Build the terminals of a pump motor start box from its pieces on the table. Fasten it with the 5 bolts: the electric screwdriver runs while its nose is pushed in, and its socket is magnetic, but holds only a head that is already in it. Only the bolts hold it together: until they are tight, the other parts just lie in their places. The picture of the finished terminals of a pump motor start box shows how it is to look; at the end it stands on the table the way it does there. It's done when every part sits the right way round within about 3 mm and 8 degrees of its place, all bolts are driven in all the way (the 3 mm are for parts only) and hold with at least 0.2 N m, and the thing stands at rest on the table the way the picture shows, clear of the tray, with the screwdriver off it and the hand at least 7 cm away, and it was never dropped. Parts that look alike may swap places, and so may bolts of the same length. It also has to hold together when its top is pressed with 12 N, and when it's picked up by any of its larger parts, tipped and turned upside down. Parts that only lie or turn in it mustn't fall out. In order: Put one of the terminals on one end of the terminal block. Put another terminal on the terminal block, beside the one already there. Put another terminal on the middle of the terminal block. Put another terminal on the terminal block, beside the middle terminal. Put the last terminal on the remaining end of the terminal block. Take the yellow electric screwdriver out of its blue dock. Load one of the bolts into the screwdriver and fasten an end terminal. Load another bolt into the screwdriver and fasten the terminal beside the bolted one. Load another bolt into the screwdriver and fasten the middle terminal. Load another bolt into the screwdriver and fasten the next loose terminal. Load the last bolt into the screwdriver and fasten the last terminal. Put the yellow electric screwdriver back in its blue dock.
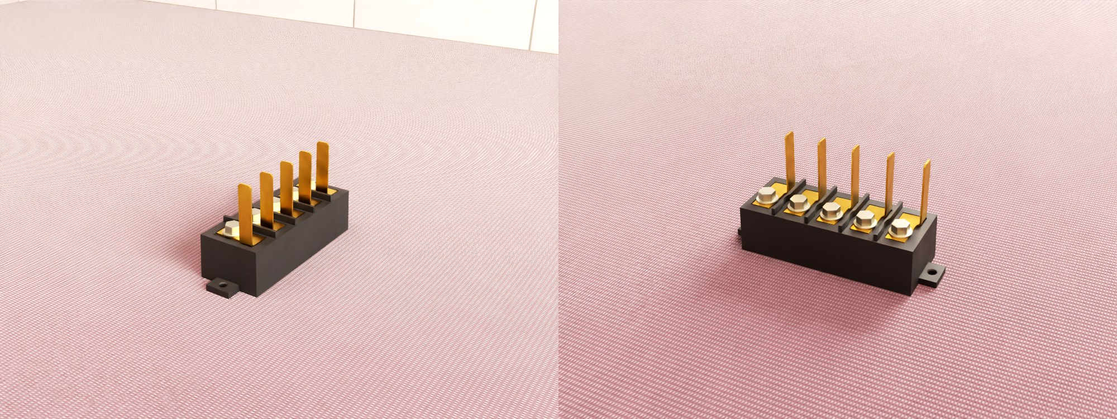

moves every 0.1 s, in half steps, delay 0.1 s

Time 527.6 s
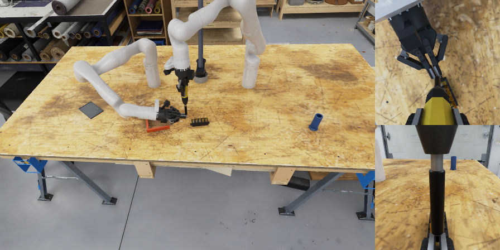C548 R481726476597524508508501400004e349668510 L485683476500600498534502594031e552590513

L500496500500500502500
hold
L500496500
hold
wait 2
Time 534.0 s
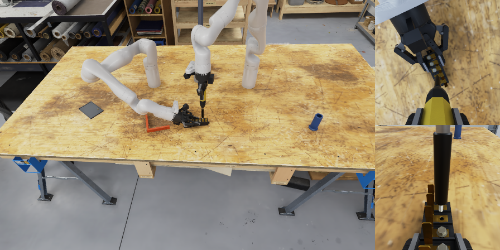C548 R499739477588546508509501400036e368658494 L509690476500600498534502594031e568582518

R500500500500500500490
R500502500500500500490
hold
R500504500
R500506500500500502500
hold
R500508500500500504500
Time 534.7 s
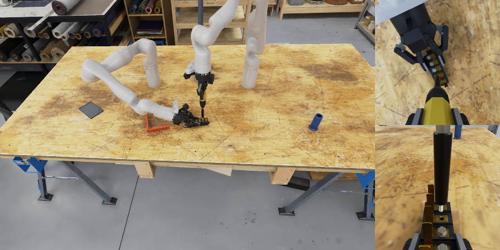C548 R499739477588546508509501400036e368658494 L509690476500600498534502594031e568582518

hold
hold
hold
hold
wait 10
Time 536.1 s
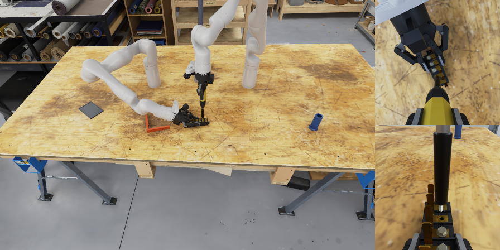C548 R499739477588546508509501400036e368657494 L509690476500600498534502594031e568582518

hold
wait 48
L502502500
L502508500
L504514498
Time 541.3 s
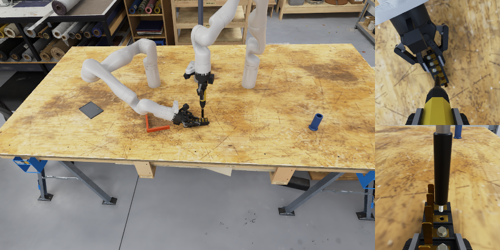C548 R499739477588546508509501400036e368657494 L509691476500600498534502594031e568582517

L504516498
L502514498
L500510500
L500506500
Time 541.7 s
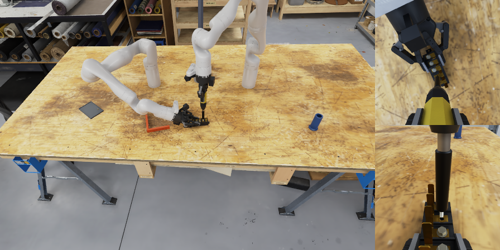C548 R499739477588547508509501400036e368657494 L509694476500600498534502594031e567583516

L500504500
L500504500
hold
hold
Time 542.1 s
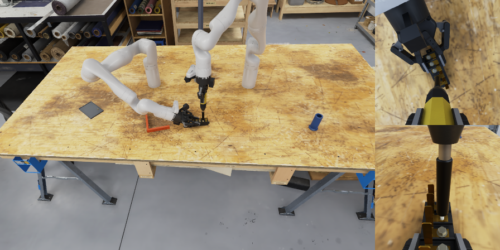C548 R499739477588547508509501400036e368657494 L509696476500600498534502594031e567583516

hold
L500498500
hold
hold
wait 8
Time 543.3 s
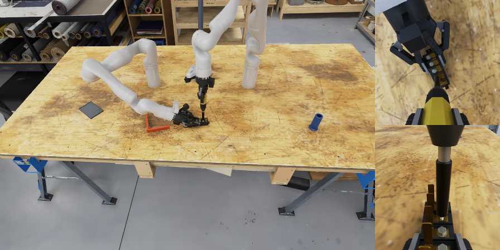C548 R499739477588547508509501400036e369657494 L509696476500600498534502594031e567583516

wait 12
R498508502
hold
hold
hold
hold
R498508502500500502500
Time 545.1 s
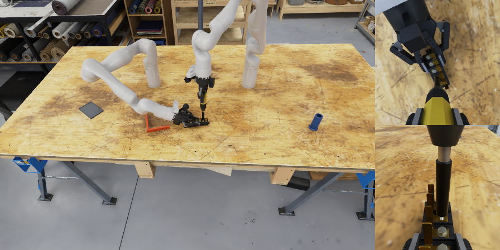C548 R499739477588547508509500400036e368657494 L509696476500600498534502594031e567583516

hold
hold
hold
hold
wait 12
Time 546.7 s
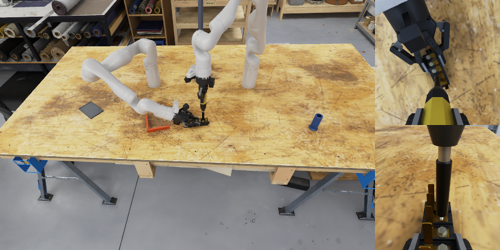C548 R499739477588547508509500400036e368657494 L509696476500600498534502594031e567583516

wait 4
L500500500
L498502500
L498504500
L498504500
L500506500
